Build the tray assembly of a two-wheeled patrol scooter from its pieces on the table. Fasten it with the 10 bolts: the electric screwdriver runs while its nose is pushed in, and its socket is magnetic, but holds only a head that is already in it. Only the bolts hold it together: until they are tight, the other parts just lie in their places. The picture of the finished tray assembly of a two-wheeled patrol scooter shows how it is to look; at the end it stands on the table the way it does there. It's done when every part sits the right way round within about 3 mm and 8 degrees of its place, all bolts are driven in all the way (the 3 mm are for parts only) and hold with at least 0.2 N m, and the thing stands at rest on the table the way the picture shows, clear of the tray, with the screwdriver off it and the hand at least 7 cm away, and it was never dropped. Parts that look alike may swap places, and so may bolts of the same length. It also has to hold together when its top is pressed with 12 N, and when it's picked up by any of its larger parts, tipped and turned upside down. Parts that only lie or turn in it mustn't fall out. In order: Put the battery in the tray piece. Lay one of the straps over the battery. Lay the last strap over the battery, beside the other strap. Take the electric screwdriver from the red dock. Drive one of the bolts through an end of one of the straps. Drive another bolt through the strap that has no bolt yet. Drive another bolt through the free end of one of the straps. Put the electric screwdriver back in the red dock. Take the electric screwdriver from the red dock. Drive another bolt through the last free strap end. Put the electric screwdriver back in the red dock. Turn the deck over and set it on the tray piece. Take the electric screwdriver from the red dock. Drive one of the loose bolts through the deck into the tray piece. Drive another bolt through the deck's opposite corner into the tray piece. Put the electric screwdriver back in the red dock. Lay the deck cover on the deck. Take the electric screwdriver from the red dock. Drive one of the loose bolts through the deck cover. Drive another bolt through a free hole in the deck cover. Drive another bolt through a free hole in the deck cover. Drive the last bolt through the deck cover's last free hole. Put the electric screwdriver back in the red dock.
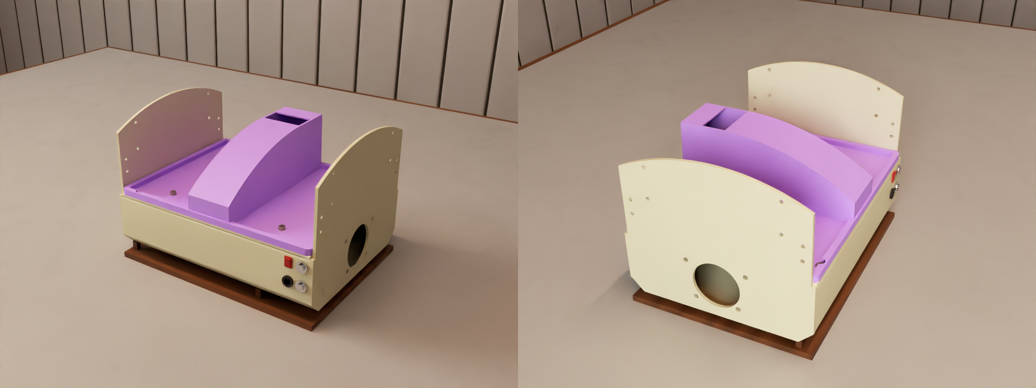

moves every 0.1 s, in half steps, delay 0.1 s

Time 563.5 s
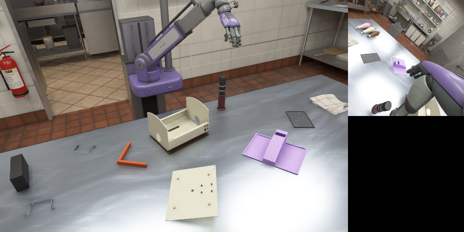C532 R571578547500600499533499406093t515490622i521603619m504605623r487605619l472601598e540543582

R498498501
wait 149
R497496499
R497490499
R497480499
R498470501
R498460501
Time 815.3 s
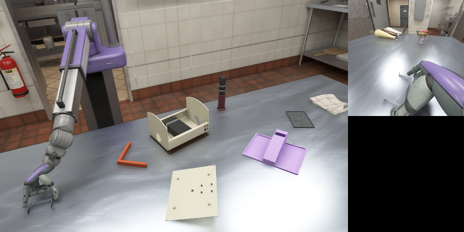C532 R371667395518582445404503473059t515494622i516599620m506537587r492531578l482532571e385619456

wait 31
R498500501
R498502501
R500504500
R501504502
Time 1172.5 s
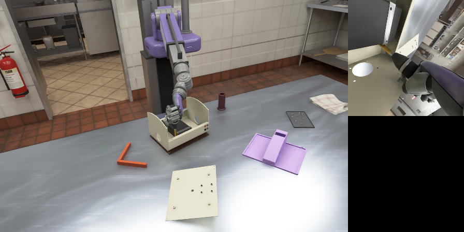C532 R482633463415524453553526419000t537565602i519531575m506529574r492526568l480529564e506602531

hold
hold
hold
hold
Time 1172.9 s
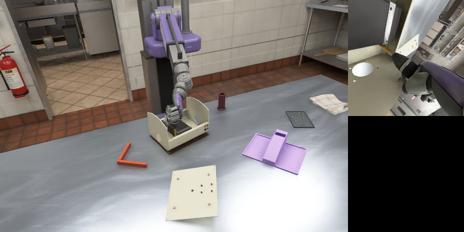C532 R482633463415524453553526419000t537565602i519531575m506529574r492526568l480529564e506602531

hold
Rt497509495
hold
Rl504500495
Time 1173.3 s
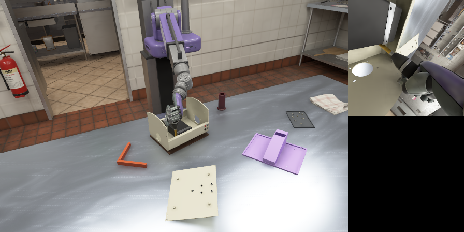C532 R482633463415524453553526419000t537565602i519531575m506529574r492526568l480529564e506602531

hold
Rm500500499
Rt497510494
hold
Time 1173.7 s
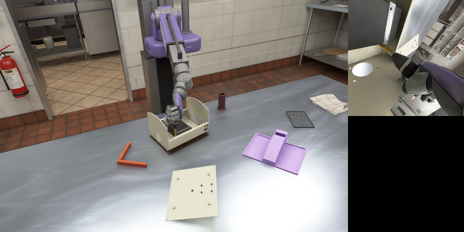C532 R482633463415524453553526419000t537565602i519531575m506529574r492526568l480528564e506602531

hold
hold
hold
Rl503501495
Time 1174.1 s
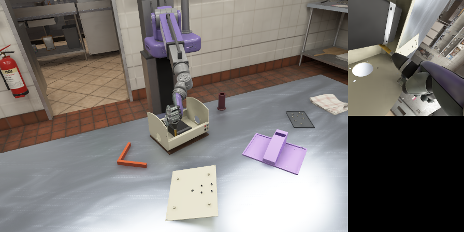C532 R482633463415524453553526419000t537565603i519531575m506529574r492526568l480528564e506602531

hold
Rt497510493m499501499
hold
hold
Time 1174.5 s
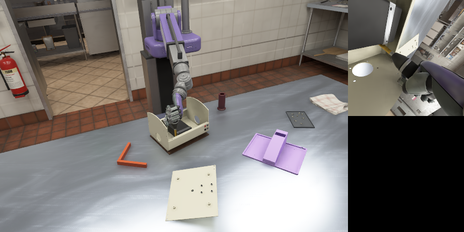C532 R482633463415524453553526419000t537565602i519531575m505529574r492526568l480528564e506602531

R500502500m500500499
hold
hold
Rm501500499
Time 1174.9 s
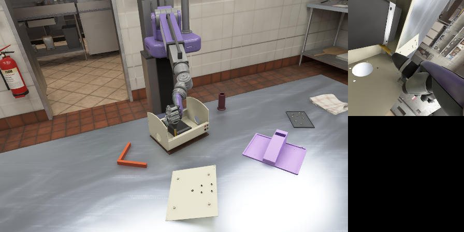C532 R482633463415524453553526419000t537565602i519531575m505529574r492526568l480528564e506602531

hold
hold
Rm500499499
hold
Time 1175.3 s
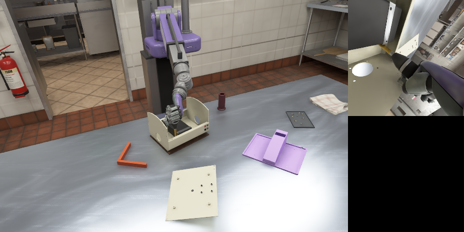C532 R482633463415524453553526419000t537565602i519531575m506529574r492526568l480528564e506602531

hold
hold
hold
hold
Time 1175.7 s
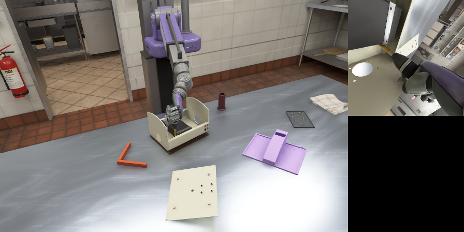C532 R482633463415524453553526419000t537565602i519531575m505529574r492526568l480528564e506602531

hold
hold
hold
hold
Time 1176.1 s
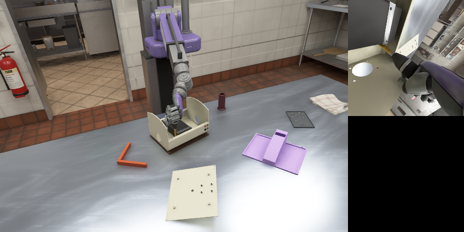C532 R482633463415524453553526419000t537565602i519531575m505529574r492526568l480528564e506602531

R500498500l504501496
R500494500r500501486
R500490500
R500484500
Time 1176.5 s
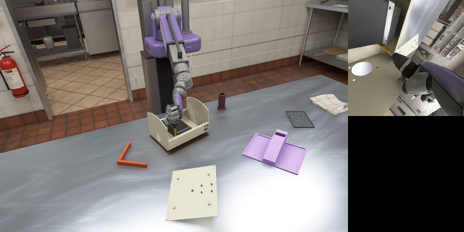C532 R482632463415523453553526419000t537565602i519531575m505529574r492526568l480528564e506602531

R497478499
R493474498
R488474496m500500499r500502486
R488474496l504501497
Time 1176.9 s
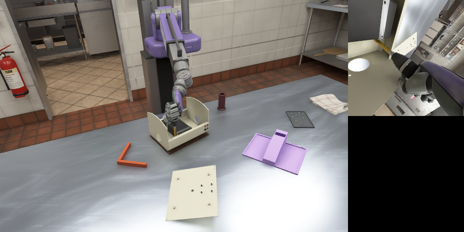C532 R481628462415522452552526419000t537565602i519531575m505529574r492526568l480528564e505598531

R490472497
R493472498
R496472499
R497470499
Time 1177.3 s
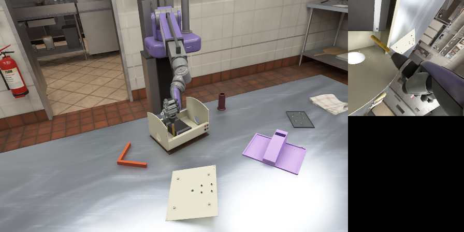C532 R480623461415522452552526419000t537565602i519531575m505529574r492526568l480528564e504594530

R498468501
R499468503
R499468503
R499468503
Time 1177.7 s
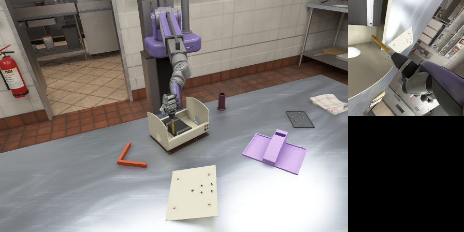C532 R480617461415522452552526419000t537565602i519531575m505529574r492526568l480528564e504589530

R499468503
R499470503m500501499
R500468500
R503468501
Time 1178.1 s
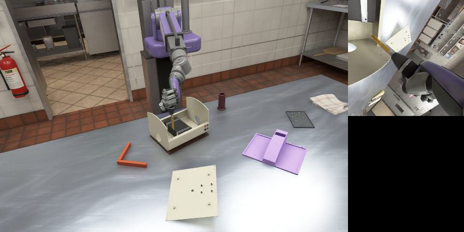C532 R480611461415522452552526419000t537565602i519531575m505529574r492526568l480528564e504584530

R508470504501502497500
R515474508502504493500
R524476509503506490500
R536478513504510488500m501500499
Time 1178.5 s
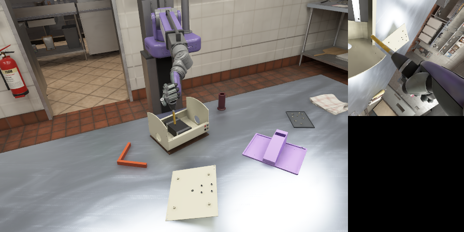C532 R482606462415525455551525418000t537565602i519531575m505529574r492526568l480528564e507579531

R548480516505512484500
R558478521508514480500l504502497
R570476525509516476500m500499498
R582476529510520473500r500503486
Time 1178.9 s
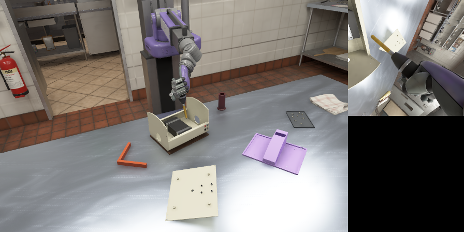C532 R494603466415538464546523414000t537565602i519531575m506529574r492526568l480529565e517572530

R590482535511522471500l504501496
R593496536511522471500
R593518538511520471500
R589536537511520471500m499500499
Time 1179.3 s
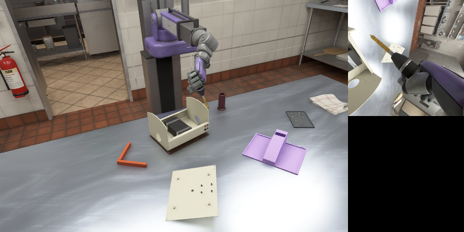C532 R513603473420556479538521410000t537565602i519531575m506529574r492526568l480529565e532566531

R587550538509518471500
R584556537510518473500
R582556536510518473500
R582556536510518473500
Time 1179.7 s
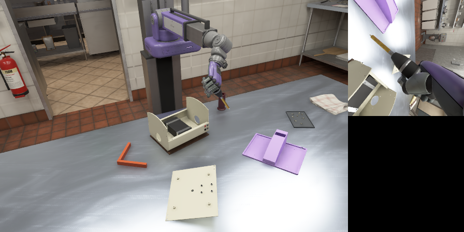C532 R530615481429570493530521407000t537565602i519531575m505529574r492526568l480529565e544570531

R580556536509518476500
R580558536509516476500
R581558538509516476500
R581556538509516476500
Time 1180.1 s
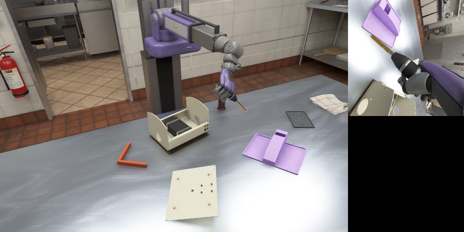C532 R548628488440580504522522405000t537565602i519531575m505529574r492526568l480529565e555577533

R582554537509516476500m501499499
R583556539509516476500
R581554540509516476500r499502486l504500496
R581554540509514476500i500499477m500500499
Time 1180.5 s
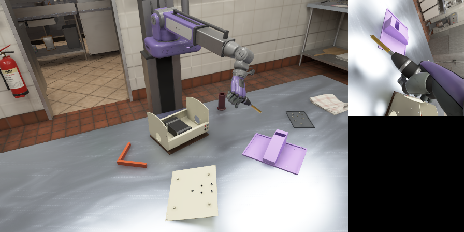C532 R565640496454587515515524404000t537565602i519531575m506528574r492526568l480529564e566584535

R583552539507514477500
R583550539507514477500
R583552539507514477500
R581550538507514477500
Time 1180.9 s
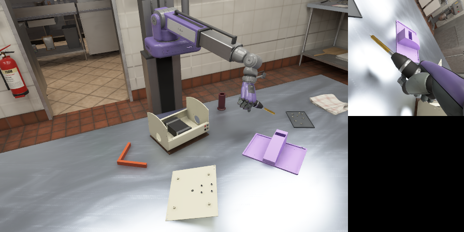C532 R583652504469592523509527404000t537565602i519531575m506528574r491526568l480528564e576592538

R581550538507514478500
R575546536506514481500
R567540530504512482500l504501496
R550532523504508486500r500503486
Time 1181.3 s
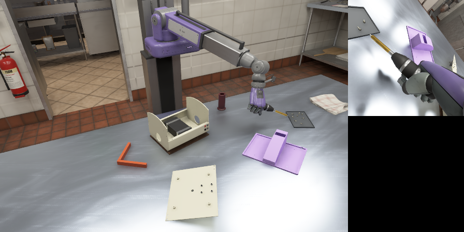C532 R599662511483594530504531405000t537565602i519531575m506528574r491526568l480528564e586600540

R530522515503504490500m500501499
R513512506502502493500
hold
hold
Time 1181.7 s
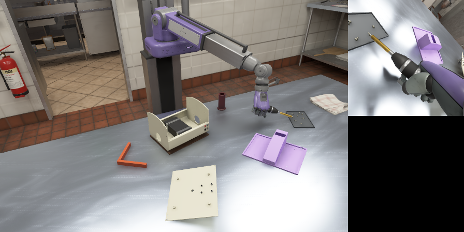C532 R604666513488594532503532405000t537565602i519531575m506529574r492526568l480528564e588603541

hold
hold
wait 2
Rm499500499
hold
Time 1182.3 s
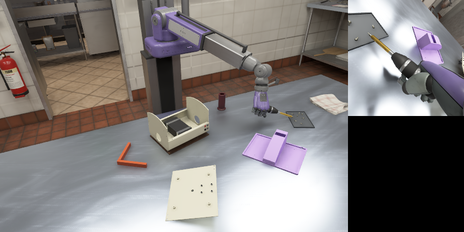C532 R604666513488594532503532405000t537565602i519531575m505529574r492526568l480528564e588603541

R498496501497500499500r500503485
Rl504502496
Rm500499499
hold
Rm501499499
hold
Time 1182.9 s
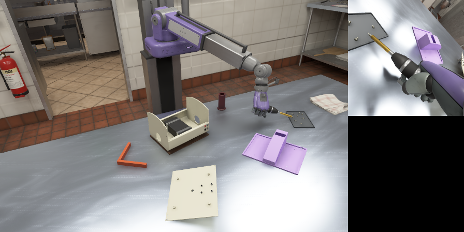C532 R604666513488594531503532405000t537565602i519531575m505528574r492526568l480529564e588603541

Rm501500499
Ri501499477l504501496
hold
hold
Rt498509494
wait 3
Rm499501499
hold
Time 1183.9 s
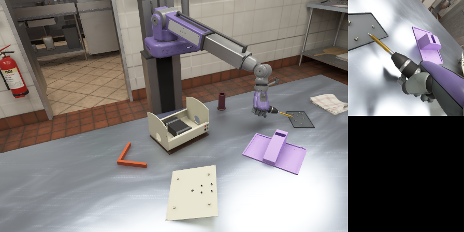C532 R604666513488594531503532405000t537565601i519531575m505529574r492526568l480529564e588603541

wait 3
Rt497509494
Rl504500496
Rm501500499
Ri500499477
hold
Rt496509495m500499499
Rl504501496
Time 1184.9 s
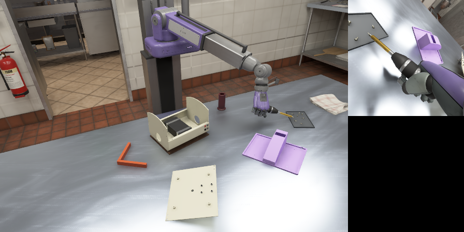C532 R604666513488594531503532405000t537565602i519531575m506529574r492526568l480528564e588603541

hold
hold
hold
hold
Rm500500499
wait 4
Rl504502496
hold
hold
hold
Rm500501499
hold
hold
Rt497510494
Rm500500499l504501496
hold
Rr500502485
hold
Rt498510494
hold
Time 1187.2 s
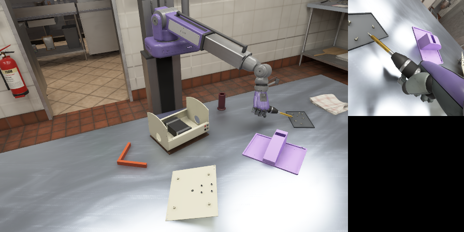C532 R604666513488594531503532405000t537565602i519531575m506529574r492526568l480529564e588603541

Rm500499499
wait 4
R497494503
R480484511501500502500t497510493
R460472518500502506500
R445462525501502508500
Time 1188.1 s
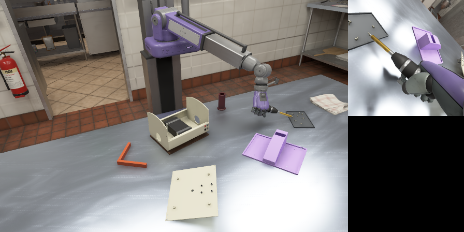C532 R602664514487594531503532405000t537565602i519531575m506529574r492526568l480529564e586601543

R444462528500502506500m500500499
R460472520501502504500l504500496
R482484508
R496494501501500502500
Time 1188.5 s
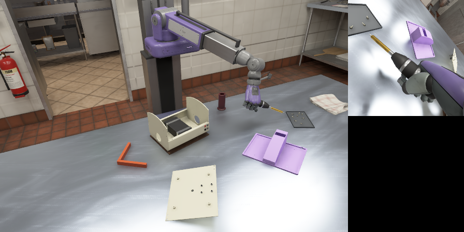C532 R592659519483593532500532405000t537565602i519531575m505529574r492526568l480528564e580596547

hold
Rt496510494i501499477l504501496
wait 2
Rm500501499
hold
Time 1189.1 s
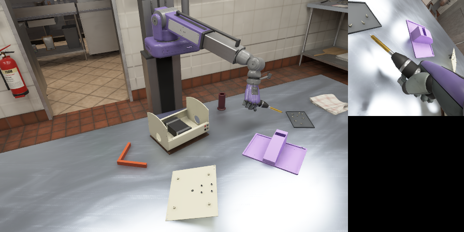C532 R592659519482593532500533405000t537565602i519531575m505529574r492526568l480528564e581597547

Rr499503485 B502502500
B509510500
B519520500
Rm500500499 B524525500
